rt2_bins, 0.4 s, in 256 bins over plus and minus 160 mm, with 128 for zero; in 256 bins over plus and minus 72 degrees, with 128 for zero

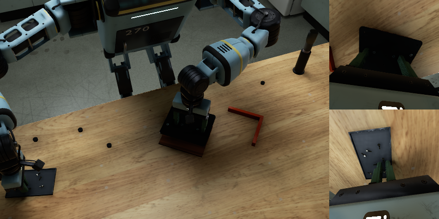R 510 -561 29, -1 -1 -100, 99 -16 -1, 11. L 511 0 93, 0 0 -100, -65 -76 0, 82. Camera 1156 -321 1022, -61 22 -77, 35 94 -1

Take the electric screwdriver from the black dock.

0 128 128 128 128 128 128 229 124 141 142 128 128 128 71
